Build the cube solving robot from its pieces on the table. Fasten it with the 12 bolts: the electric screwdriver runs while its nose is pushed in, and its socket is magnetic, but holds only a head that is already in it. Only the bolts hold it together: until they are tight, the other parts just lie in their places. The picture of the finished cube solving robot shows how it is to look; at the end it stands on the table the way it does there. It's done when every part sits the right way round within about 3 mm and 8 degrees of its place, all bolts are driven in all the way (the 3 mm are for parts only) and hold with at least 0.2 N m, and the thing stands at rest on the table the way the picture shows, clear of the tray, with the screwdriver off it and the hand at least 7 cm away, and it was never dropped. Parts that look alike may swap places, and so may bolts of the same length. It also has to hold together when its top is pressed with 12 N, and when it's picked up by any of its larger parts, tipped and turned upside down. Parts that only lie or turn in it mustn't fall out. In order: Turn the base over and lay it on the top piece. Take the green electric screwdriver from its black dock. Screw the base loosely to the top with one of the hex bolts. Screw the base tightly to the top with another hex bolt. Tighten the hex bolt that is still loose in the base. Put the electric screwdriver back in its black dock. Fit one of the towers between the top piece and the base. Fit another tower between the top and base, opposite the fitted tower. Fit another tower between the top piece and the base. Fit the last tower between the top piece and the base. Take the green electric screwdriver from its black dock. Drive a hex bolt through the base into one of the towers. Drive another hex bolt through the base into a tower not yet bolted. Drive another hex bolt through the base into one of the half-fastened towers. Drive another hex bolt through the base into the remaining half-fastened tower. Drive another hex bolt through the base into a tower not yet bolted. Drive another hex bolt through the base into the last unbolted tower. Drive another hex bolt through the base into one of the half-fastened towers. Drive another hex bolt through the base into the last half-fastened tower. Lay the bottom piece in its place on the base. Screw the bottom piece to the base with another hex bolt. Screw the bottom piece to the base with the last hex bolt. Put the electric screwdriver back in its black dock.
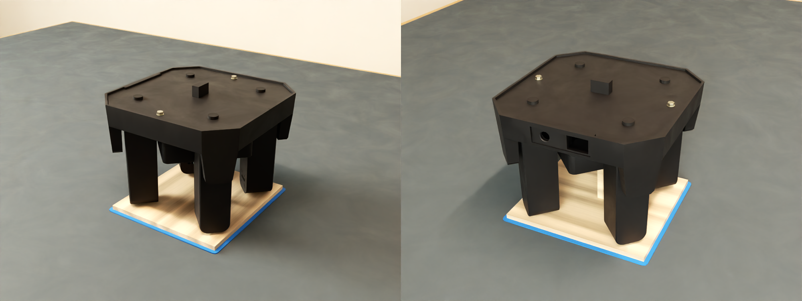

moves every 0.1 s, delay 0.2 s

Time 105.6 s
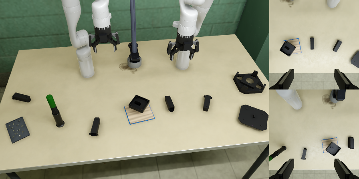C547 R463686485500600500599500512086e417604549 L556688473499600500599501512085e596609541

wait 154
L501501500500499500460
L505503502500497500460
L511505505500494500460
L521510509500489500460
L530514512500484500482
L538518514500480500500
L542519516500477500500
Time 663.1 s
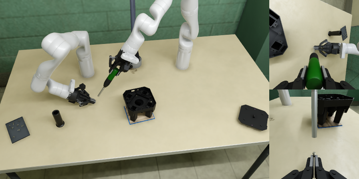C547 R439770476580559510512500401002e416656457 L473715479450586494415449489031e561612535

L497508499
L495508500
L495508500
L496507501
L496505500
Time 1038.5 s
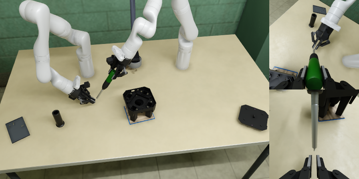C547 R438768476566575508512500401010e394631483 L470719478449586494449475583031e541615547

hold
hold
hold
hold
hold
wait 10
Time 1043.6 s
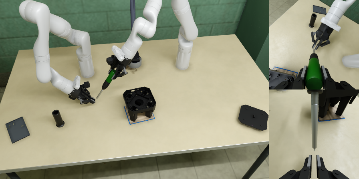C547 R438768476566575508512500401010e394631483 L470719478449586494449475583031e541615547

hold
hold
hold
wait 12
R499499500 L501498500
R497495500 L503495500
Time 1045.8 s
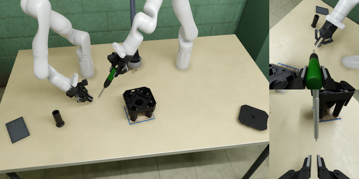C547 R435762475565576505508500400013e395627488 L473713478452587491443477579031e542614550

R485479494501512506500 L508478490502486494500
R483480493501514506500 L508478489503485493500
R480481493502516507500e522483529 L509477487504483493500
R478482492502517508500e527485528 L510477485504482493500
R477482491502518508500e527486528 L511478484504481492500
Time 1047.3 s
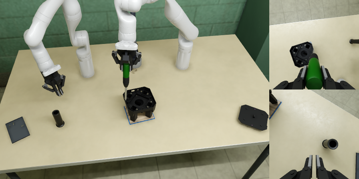C547 R399736461521595478424502435008e422608522 L491688455496600494400496499031e524630531

R458504487511527505500 L505509493502494499500
R456508486513528505500 L503505497
R456513485514529503500
R458516486513529502500 L499500501
R459519488512528501500
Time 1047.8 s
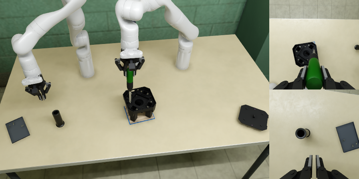C547 R377738454503600493402502478008e434618498 L494692452499600499401498488031e523635522

R463522488512527499500
R466524488511526497500
R470528488511526496500
R470532489511527495500e452560461
R472536489510527494500e449567465
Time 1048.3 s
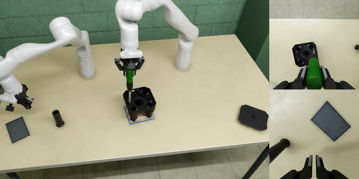C547 R357748446505599514404501530008e424643467 L494692452499600498401498488031e523635523

R476538492509525494500
R482538494507521494500
R489534496504514495500
R494526498501508497500
R498516498
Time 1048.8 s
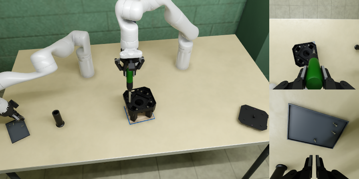C547 R345767441523594526426500568008e399674451 L494692452499600498401498488031e523635523

R499509500
hold
hold
hold
R500500499
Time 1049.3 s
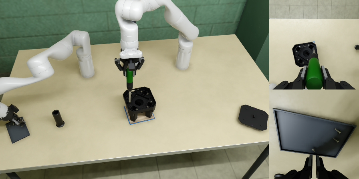C547 R344773441526593525430501571008e394680450 L494692452499600498401499488031e523635523

hold
R500500500
hold
hold
hold
hold
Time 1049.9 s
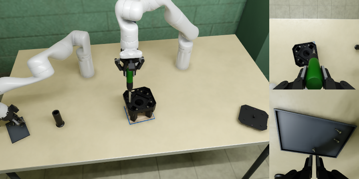C547 R344773441526593525429501571008e394680450 L494692452499600498401499488031e523635523

hold
hold
hold
hold
hold
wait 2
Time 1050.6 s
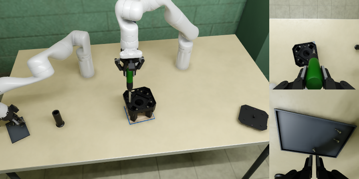C547 R344773441526593525429501571008e394680450 L494692452499600498401499488031e523635523

hold
hold
hold
hold
hold
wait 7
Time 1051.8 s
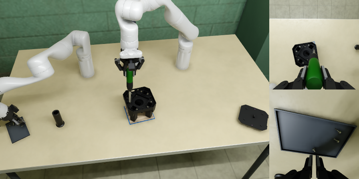C547 R344773441526593525429501571008e394680450 L494692452499600498401499488031e523635523

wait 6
L500500500
R500501500500499500500 L500503500
R500503500 L501507500
R500504501500499500500 L501510500
R500505501 L501510500
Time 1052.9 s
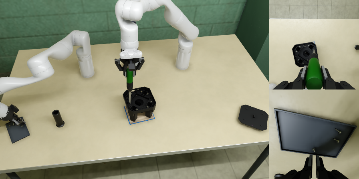C547 R344773441526593525429501570008e394680450 L494693452499600498401499488031e523635523

R499505500500499500500 L500508500
R499505500 L500506501
R499503500 L500504500
R500502500 L500502500
R500502499 L500501500
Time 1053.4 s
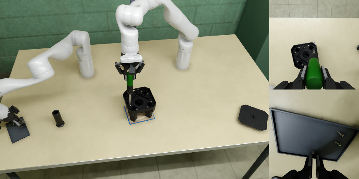C547 R344776441525593525428501569008e394681450 L494698452499600498401499488031e522635525

R500502499 L499501500
L499501500
hold
L501501500
hold
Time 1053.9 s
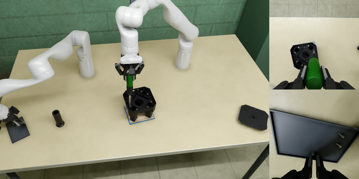C547 R344776441525593525428501569008e394682450 L494699452499600498401499488031e521635525

L500500500
R501501500500500500495 L500500500
hold
L500501500
hold
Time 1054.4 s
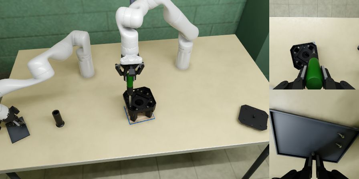C547 R344776441525593525428501569008e394682450 L494700452499600498401499488031e521635525

L500500500
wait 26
R500499500 L500500500
R500496500
R501488501500498500500 L499500500
R504480502499496501500 L499500500
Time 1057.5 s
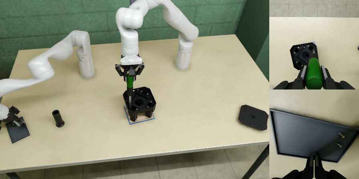C547 R344776441525593525428501569002e394682450 L494701452499600498401499488031e521635526

R511476504496491503500
R518477506494485505500 L499500500
R524480507493481505500
R527485508492479505500 Le497501503
R528489509492478505500
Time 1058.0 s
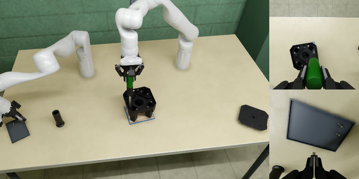C547 R348767443519596523420502559002e404671451 L494701452499600499401499488031e521636525

R529490509491477505500
R531492509490477504500 L500500500
R531492509490478503500 L501500500
R532494510490478502500e524458535
R533495511490477501500e508449545
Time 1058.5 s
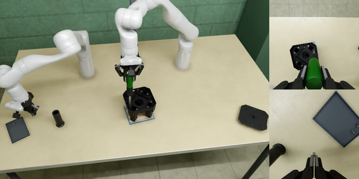C547 R363761448504599510402502522002e430652461 L494701452499600498401499488031e520636525

R533495511490477500500e494446552
R533495510489477499500e483450554
R533497511489477498500e474458552
R533497511489477497500e468465548
R531498510491479496500e467475540
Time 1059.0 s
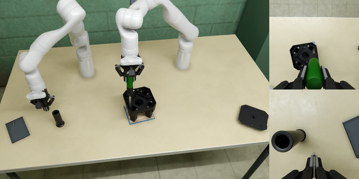C547 R380759454503600492402501479002e431627485 L494701452499600498401499488031e520636526

R528499509492481495500e467483531
R526500509492482495500e468489525
R526500509492482495500e469492521
R526501509493481494500e469497514
R526502509494481493500e469500509
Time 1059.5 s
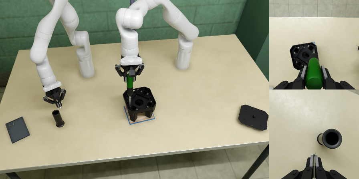C547 R396759459516596479418501443002e414614504 L494701452499600498401499488031e520636526

R526503509494482492500e468503505
R530504510494480491500e464507501
R533505512494477490500e460511497
R536507512494475488500
R540510513495472486500
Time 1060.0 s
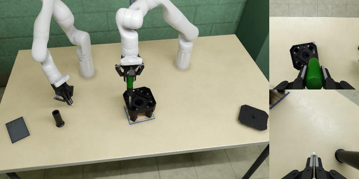C547 R411760465535591477443501418002e398614509 L494701452499600498401499488031e520636526

R542512514496470485500
R540514515497471486500
R535515514499474487500e477535462
R525512510500481491500
R514508506500489494500
